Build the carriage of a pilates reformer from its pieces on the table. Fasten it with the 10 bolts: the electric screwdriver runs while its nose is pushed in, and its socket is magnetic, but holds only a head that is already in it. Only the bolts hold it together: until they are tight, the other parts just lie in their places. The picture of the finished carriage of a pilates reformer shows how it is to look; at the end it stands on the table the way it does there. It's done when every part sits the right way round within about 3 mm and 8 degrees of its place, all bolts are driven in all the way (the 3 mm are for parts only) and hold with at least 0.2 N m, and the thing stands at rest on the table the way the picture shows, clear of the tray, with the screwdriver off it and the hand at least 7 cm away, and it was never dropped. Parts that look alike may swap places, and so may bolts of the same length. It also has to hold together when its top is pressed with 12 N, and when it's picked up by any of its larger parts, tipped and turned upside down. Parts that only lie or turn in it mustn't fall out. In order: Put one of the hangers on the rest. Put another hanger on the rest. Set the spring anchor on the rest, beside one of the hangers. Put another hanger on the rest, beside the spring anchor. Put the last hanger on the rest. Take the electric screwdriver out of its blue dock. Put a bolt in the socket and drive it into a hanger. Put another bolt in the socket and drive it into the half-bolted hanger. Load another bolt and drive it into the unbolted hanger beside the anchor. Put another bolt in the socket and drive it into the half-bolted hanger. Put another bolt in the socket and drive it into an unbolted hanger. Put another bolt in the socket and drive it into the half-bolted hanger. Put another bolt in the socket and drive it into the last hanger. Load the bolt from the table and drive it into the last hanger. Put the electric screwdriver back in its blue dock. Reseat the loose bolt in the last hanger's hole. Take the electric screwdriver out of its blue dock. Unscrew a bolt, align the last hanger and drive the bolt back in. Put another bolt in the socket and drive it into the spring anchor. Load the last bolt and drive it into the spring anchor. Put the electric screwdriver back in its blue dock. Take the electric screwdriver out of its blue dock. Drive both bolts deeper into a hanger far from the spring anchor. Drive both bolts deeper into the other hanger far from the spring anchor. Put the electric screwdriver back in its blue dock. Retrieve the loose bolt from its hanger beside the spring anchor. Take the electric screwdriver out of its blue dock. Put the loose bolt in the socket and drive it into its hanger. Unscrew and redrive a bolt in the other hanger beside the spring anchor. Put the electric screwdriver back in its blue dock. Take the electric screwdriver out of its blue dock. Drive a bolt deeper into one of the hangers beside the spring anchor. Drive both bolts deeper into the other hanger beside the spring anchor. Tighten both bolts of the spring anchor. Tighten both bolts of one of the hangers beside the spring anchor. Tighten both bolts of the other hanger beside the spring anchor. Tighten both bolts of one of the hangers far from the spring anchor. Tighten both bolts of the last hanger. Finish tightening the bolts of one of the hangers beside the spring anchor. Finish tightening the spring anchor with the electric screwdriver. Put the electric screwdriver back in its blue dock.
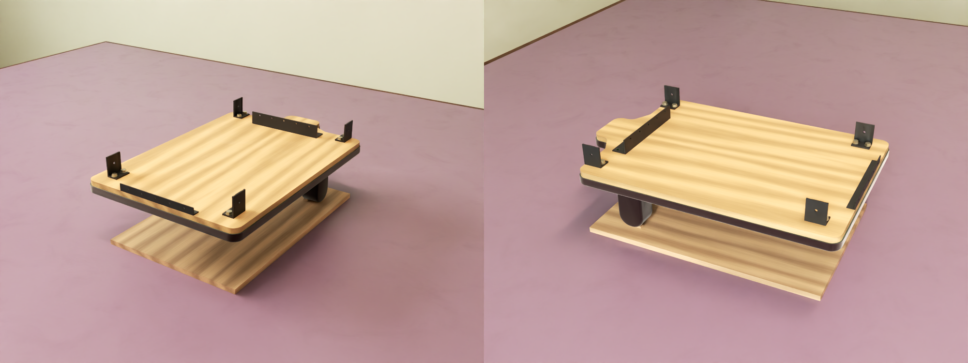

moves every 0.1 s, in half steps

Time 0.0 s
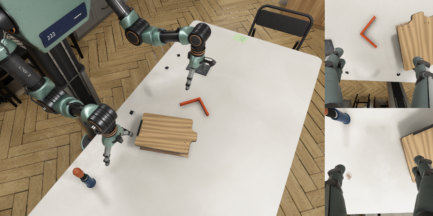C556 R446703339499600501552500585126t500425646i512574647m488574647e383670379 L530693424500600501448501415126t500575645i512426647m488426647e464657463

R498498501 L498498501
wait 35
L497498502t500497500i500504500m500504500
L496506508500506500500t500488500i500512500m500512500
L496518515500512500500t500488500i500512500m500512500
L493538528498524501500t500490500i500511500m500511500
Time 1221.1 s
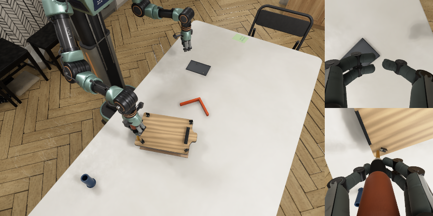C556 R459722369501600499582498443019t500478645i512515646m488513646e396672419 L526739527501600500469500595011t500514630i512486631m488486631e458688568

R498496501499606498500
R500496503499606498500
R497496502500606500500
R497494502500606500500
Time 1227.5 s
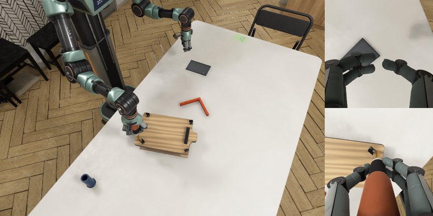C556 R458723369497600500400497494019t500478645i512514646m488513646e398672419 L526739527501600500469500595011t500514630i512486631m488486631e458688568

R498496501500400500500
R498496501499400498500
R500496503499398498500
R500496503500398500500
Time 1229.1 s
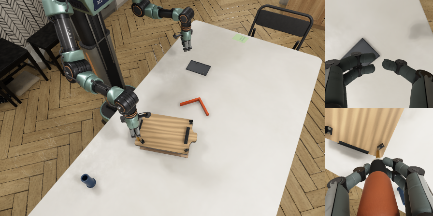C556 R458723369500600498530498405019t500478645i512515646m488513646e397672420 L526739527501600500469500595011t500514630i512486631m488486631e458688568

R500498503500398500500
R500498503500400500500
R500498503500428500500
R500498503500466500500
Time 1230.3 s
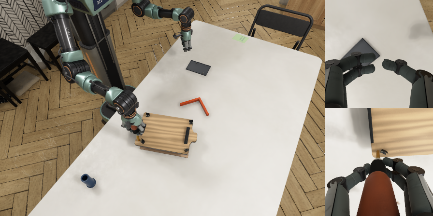C556 R459723369502600500599498488019t500478645i512515646m488513646e396672419 L526739527501600500469500595011t500514630i512486631m488486631e458688568

R500498503500400500500
R498498504500398500500
R498498504501400502500
R497496502500406500500
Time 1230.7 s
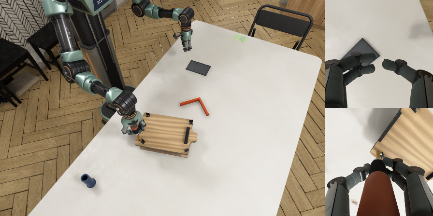C556 R459723369502600501584498554019t500478645i512515646m488513646e396672419 L526739527501600500469500595011t500514630i512486631m488486631e458688568

R500498503500436500500
hold
hold
hold
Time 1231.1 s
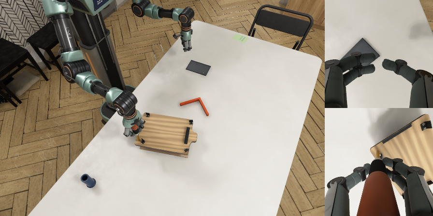C556 R459723369501600502565498576019t500478645i512515646m488513646e396672419 L526739527501600500469500595011t500514630i512486631m488486631e458688568

hold
R497498502500492500500
R497496502500466500500
R497496502500444500500
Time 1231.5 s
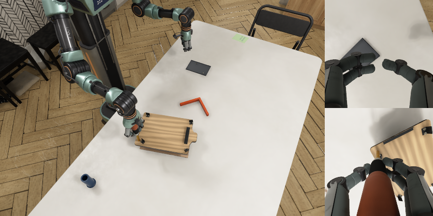C556 R459723369501600502553498585019t500478645i512515646m488513646e396672419 L526739527501600500469500595011t500514630i512486631m488486631e458688568

R497496502500432500500
R497496502500432500500
R497496502498430501500
R497496502498430501500
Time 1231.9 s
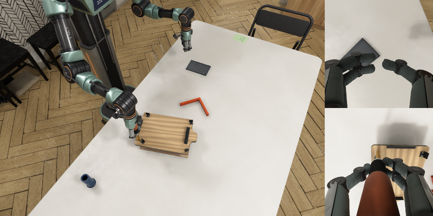C556 R458723369500600502508498600019t500478645i512515646m488513646e396672419 L526739527501600500469500595011t500514630i512486631m488486631e458688568

R497496502498428501500
R497496502501438502500
R497496502501462502500
hold
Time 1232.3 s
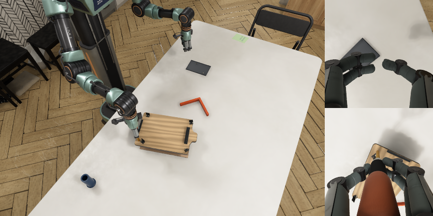C556 R458723369499600503472497596019t500478645i512514646m488513646e397671419 L526739527501600500469500595011t500514630i512486631m488486631e458688568

hold
hold
hold
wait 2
R498496501498504501500
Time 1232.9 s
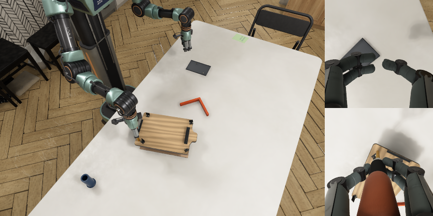C556 R458723369499600503472497596019t500478645i512514646m488513646e397671419 L526739527501600500469500595011t500514630i512486631m488486631e458688568

R498494501498512501500
Ri500476488
R497492502500500500500
hold
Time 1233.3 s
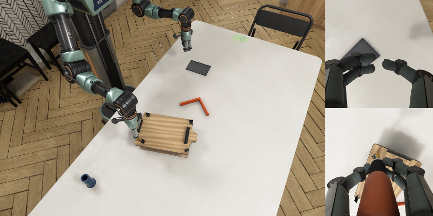C556 R458723369499600503477497597019t500478645i512514646m488513646e397672419 L526739527501600500469500595011t500514630i512486631m488486631e458688568

R500492503500504500500
R500490503498508501500
R500490503498500501500
hold
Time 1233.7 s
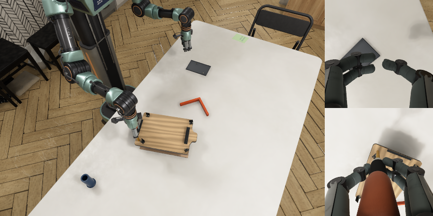C556 R458723369499600502478498598019t500478645i512515646m488513646e397671419 L526739527501600500469500595011t500514630i512486631m488486631e458688568

R498494501500500500500
R500494503500504500500
R500494503500500500500
R500494503
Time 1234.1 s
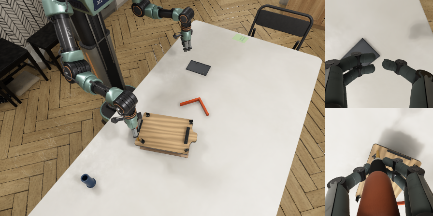C556 R458722369499600502478498598019t500478645i512515646m488513646e397671418 L526739527501600500469500595011t500514630i512486631m488486631e458688568

hold
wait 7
R500494503
hold
R500492503
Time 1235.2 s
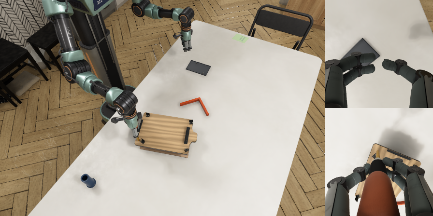C556 R458722369499600502478497597019t500478645i512515646m488513646e397671418 L526739527501600500469500595011t500514630i512486631m488486631e458688568

hold
hold
Rm500473485
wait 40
R498494501500514500500
R498492501500554500500
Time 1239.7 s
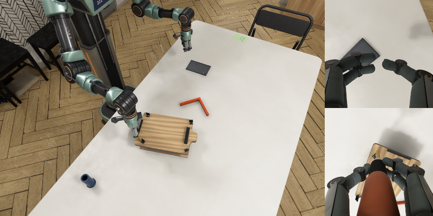C556 R458722369499600503480497598019t500478645i512515646m488513646e397671418 L526739527501600500469500595011t500514630i512486631m488486631e458688568

R498492501500588500500
R500492503500602500500
R501492504500606500500
R500490503500606500500
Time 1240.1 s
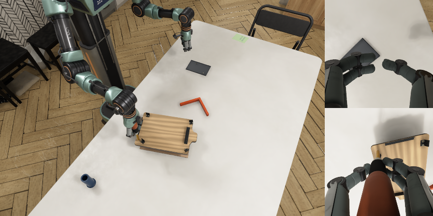C556 R459721369501600502545497589019t500478645i512515646m488513646e396671418 L526739527501600500469500595011t500514630i512486631m488486631e458688568

R500490503500608500500
R498490501500608500500
R498492501500606500500
R497492502500606500500
